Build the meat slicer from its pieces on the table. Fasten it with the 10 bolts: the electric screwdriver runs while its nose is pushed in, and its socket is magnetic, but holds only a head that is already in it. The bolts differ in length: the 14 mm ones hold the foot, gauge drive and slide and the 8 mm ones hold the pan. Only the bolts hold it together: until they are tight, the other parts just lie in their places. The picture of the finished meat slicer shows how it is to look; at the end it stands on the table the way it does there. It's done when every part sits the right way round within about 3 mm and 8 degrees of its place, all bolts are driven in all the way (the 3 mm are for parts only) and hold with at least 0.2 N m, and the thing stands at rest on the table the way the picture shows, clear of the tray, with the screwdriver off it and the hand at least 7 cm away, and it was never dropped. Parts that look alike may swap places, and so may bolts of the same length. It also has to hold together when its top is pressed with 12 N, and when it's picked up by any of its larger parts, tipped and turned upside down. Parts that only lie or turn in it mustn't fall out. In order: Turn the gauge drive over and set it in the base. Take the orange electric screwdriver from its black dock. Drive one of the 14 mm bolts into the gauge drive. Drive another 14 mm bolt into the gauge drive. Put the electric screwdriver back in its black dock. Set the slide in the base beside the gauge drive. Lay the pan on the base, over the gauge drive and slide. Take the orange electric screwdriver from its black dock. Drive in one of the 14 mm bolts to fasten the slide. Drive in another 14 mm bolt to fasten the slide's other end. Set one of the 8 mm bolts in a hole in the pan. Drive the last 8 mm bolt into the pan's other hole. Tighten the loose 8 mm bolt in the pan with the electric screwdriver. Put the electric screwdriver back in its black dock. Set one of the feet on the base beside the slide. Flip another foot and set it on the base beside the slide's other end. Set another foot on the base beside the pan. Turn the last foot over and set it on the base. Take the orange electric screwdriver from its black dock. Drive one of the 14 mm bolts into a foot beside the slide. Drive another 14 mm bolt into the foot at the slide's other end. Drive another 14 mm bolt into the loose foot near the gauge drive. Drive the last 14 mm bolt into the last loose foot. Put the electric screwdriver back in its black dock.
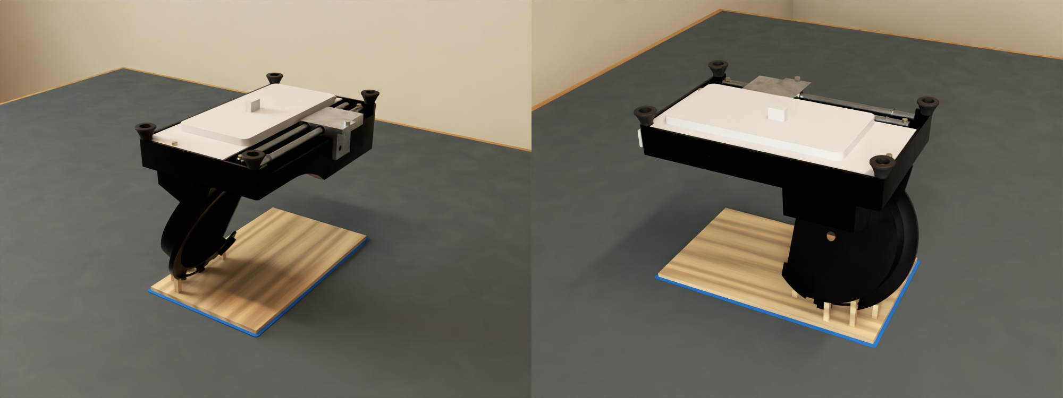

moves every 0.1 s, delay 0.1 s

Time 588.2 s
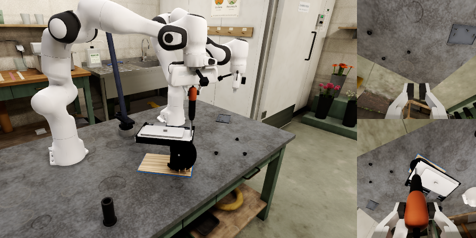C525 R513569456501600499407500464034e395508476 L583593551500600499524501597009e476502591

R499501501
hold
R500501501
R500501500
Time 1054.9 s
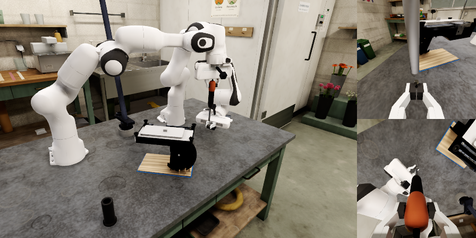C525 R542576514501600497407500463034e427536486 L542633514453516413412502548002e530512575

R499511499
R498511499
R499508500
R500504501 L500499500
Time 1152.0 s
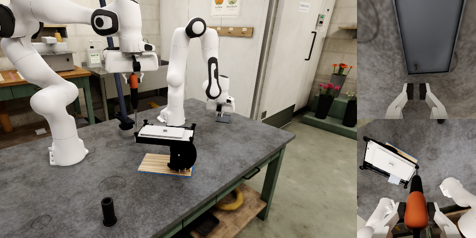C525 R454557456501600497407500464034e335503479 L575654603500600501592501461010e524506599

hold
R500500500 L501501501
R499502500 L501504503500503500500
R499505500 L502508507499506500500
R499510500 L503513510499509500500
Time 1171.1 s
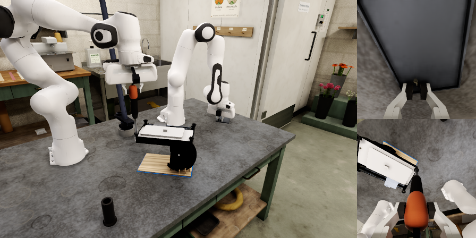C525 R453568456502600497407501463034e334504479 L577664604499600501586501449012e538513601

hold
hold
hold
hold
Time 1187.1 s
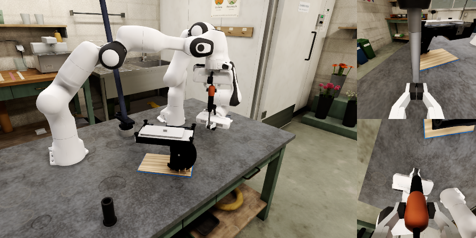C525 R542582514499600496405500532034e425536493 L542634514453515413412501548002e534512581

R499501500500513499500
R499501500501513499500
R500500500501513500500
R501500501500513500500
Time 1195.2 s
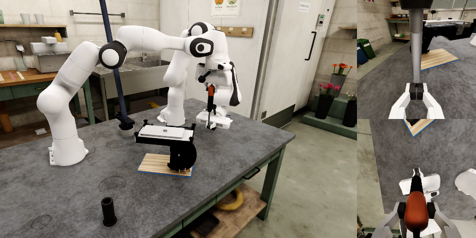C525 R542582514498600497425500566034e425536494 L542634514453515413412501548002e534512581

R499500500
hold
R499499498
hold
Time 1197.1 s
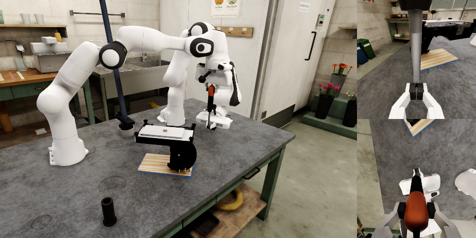C525 R542582514497600497424500565034e425536494 L542634514453515413412501548002e534512581

R500499500500488500500
R500500500500487500500
R500500500500487500500
R500500500500487500500
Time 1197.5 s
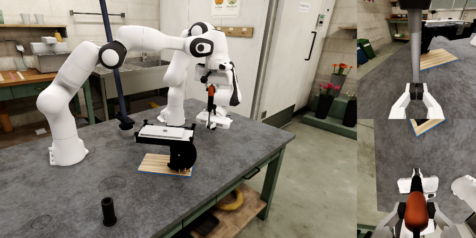C525 R542582514498600497414500551034e424535493 L542634514453515413412501548002e534512581

R500500499500487500500
R500500500500487500500
R500500500500487500500
R500500500500486500500
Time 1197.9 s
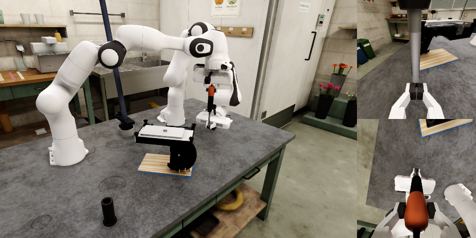C525 R542582514499600497406500533034e424534493 L542634514453515413412501548002e534512581

R500500499500487500500
R500500499500487500500
R500500500500487500500
R500499501500487500500
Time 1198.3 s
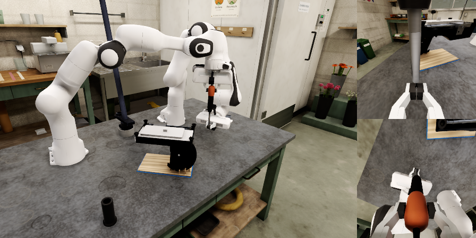C525 R542582514500600497401500513034e424534492 L542634514453515413412501548002e534512581

R500499501500487500500
R500499501500486500500
R500500500500487500500e499499502
R500500500500487500500
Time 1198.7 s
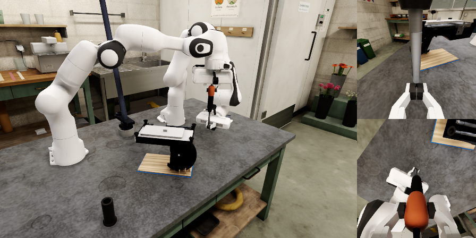C525 R542582514500600497400500493034e424534492 L542634514453515413412501548002e534512581

R500500500500487500500
R500500500500487500500
R500500499500487500500
R501501499500487500500
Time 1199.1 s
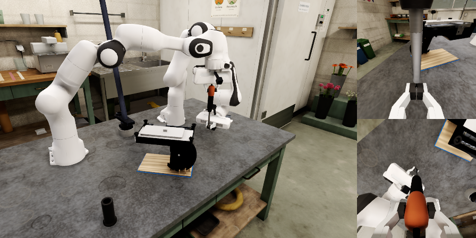C525 R542582514501600497404500473034e424533491 L542634514453515413412501548002e534512581

R501501500500487500500
R500501500500487500500
R500500500500491500500
R500500500500500500500
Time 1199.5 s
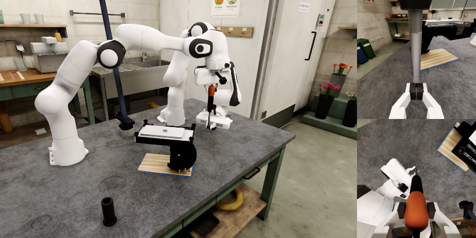C525 R542582513502600497411500455034e424533491 L542634514453515413412501548001e534512581

R500501500500506500500
R499501500500508500500
R499500500500506500500
hold
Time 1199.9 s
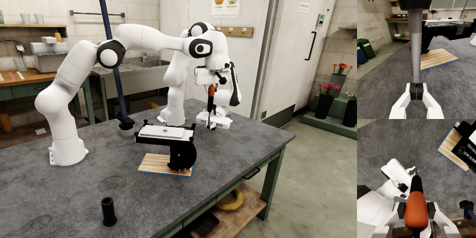C525 R542582513501600497407500462034e423533491 L542634514453515413412501548002e534513581

hold
R500499500
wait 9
R500499500
R500497500
R500495500
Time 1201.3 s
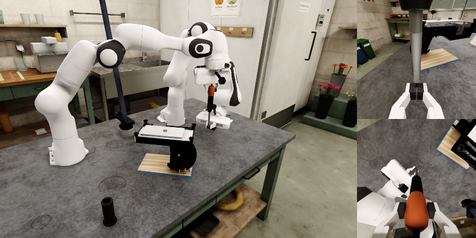C525 R542582513501600497407500463034e424533491 L542634514453515413412501548002e534512581

R500492501
R500490501
R500490501
R500492500
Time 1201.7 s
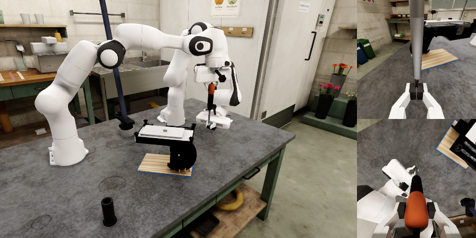C525 R542579514501600497407500463034e424533491 L542634514453515413412501548002e534512581

hold
hold
hold
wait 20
R500501499
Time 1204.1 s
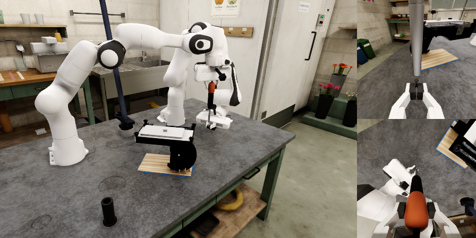C525 R542578514501600497407500463034e424534491 L542634514453515413412501548002e534512581

R500504499
R501507499
R501507500
R500505500
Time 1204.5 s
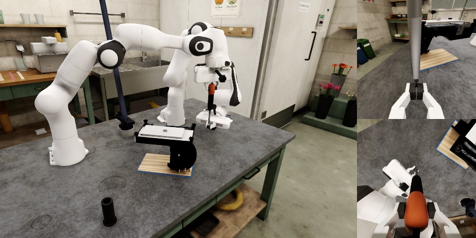C525 R542581513501600497407500463034e424534491 L542634514453515413412501548002e534512581

R500503500
R500501500
hold
R500500500
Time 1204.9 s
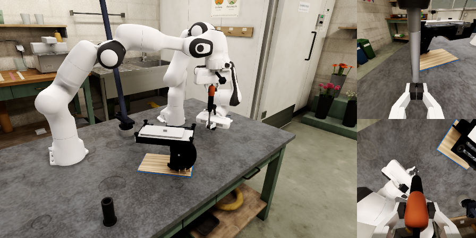C525 R542582513501600497407500463034e424533491 L542634514453515413412501548002e534512581

hold
R500500501
hold
R499500501
hold
R499499499
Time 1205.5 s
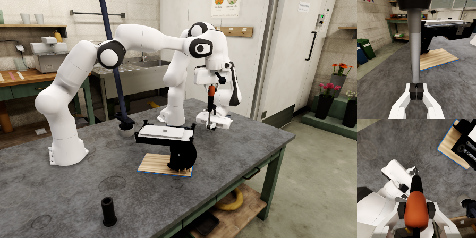C525 R542582514501600497407500463034e424533491 L542634514453515413412501548002e534512581

R500499498
hold
hold
hold
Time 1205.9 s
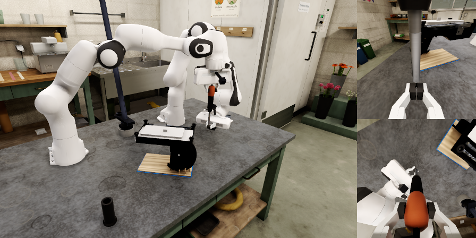C525 R542582513501600498407500463034e424533491 L542634514453515413412501548002e534512581

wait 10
R500499500500503500500
R500499500500509500500
R500499501500512500500
R500499501499513500500
R500499501499513500500
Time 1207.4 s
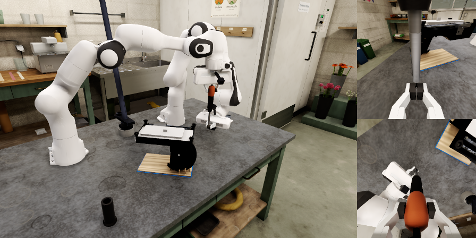C525 R542582513501600497403500476034e424534491 L542634514453515413412501548002e534512581

R500499500500513500500
R500500500500513500500
R499500501500513500500
R499500500500513499500
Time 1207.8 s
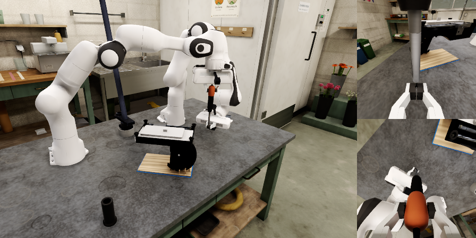C525 R542582514500600497400500496034e424534492 L542634514453515413412501548002e534512581

R500499499500513499500
R500499499500513500500
R500498500500513500500
R500498500500513500500
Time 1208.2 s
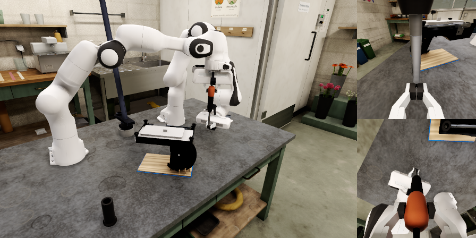C525 R542583513499600497401500516034e424534492 L542634514453515413412501548002e534512581

R500498501500514500500
R501498501500514500500
R500499501500513500500
R500499501500513499500
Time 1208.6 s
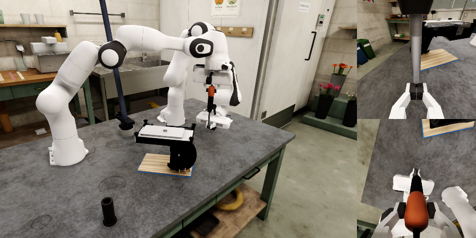C525 R542582514498600497407500536034e425535493 L542634514453515413412501548001e534512581

R500498501500513499500
R501498501500513500500
R501498500500513500500
R500499500500513499500
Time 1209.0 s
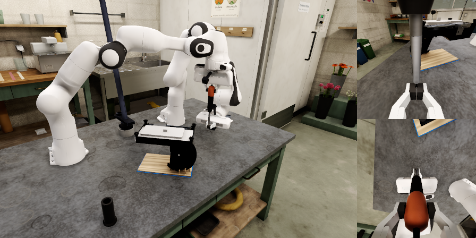C525 R542582514498600497416500554034e425536493 L542634514453515413412501548002e534512581

R500499500500513499500
R500499500500513500500
R500499499500513500500
R500499499500508499500
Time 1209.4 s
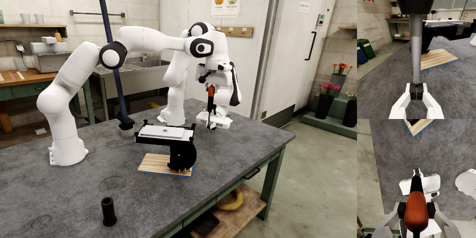C525 R542583514497600497428500569034e425536494 L542634514453515413412501548001e534512581

R500499500500499499500
R501499500500493500500
R501499500500492500500
R500499499500495499500
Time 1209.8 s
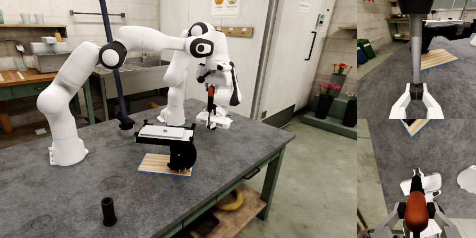C525 R542583514497600497427500568034e425536494 L542634514453515413412501548001e534512581

R500499500500498499500
R500498500
hold
R500497500
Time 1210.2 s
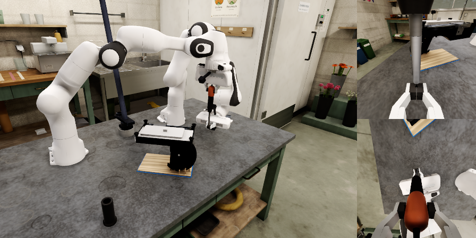C525 R542583514498600497425500566034e425535493 L542634514453515413412501548001e534512581

hold
hold
hold
hold
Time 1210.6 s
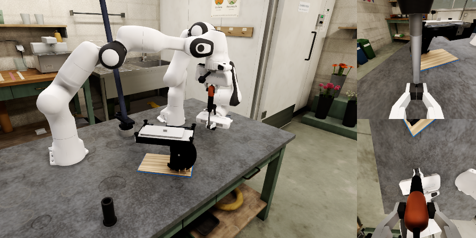C525 R542582514498600497425500566034e425535493 L542634514453515413412501548001e534512581

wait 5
R500499500
R500501500
hold
L500500500500500500514
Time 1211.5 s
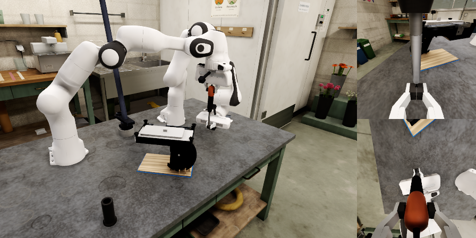C525 R542583514498600497425500566034e425535493 L542634514453515413412501548001e534513581

R500500500 L500500500500500500508
hold
hold
hold
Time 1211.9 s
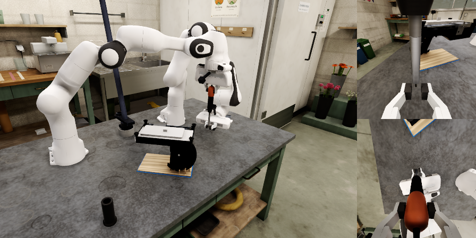C525 R542583514498600497425500566034e424535493 L542634514453515413412500548009e534513581

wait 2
R500498500
R500496501
R500495501 L501500502
R500494501 L502500504
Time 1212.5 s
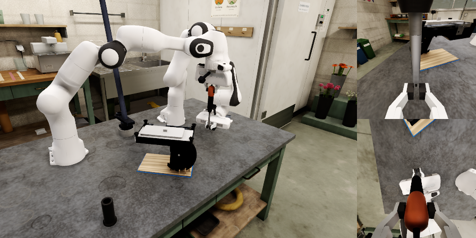C525 R542582514498600497425500566034e425535494 L542634514453515413412501548009e534513581

R500491500 L505499510
R500487499 L507498515
R501487499 L509499518
R501491500 L509501517
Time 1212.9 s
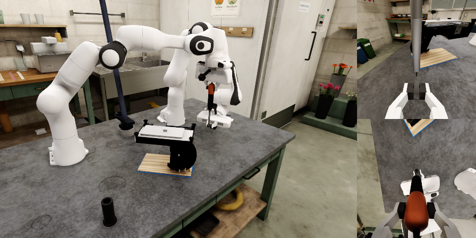C525 R542578514498600497425501566034e425536493 L544634519453515413412501548009e535512584

L506502511
L502501504
hold
hold
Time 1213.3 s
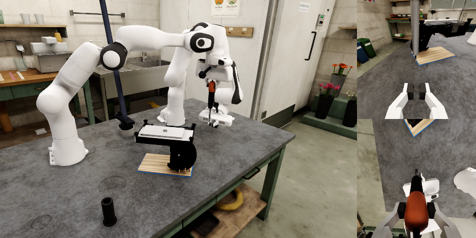C525 R542577514498600497425500566034e426537494 L547634522453515413412500548009e536513584

hold
L500500500
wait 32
R500498497 L501499501500501499500
R500496491500499500500 L502496503501503497500
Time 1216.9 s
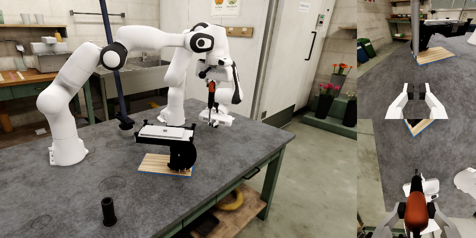C525 R542577514498600497425500566034e426537493 L547634523453515413412501548009e536513585

R499492481500498500500 L505492506503507494500
R498487471500496500500 L508486510505512490500
R496484464501494500500e490484489 L512482513506516486500
R494484457501492500500 L514480514507518484500
